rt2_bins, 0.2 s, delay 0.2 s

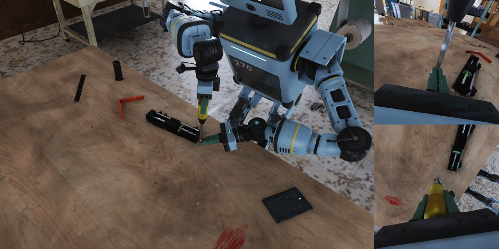R 515 62 267, 1 0 -100, -79 -62 -1, 35. L 510 68 92, 68 -67 -30, -71 -71 0, 1. Base. Camera 1092 535 879, -53 -50 -68, -70 72 1

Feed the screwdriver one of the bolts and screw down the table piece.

0 128 128 128 128 128 128 197 128 128 128 128 128 128 219 128 128 128
